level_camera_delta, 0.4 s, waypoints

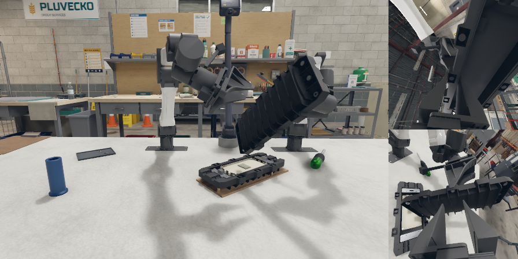R 141 25 578, 89 46 -3, 32 -65 -69, 42. L 203 45 587, -90 -25 -35, 6 74 -67, 23. Camera 312, 0 22 98, 100 0 0

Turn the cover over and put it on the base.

R500500500500500500499 L498501503500500500490
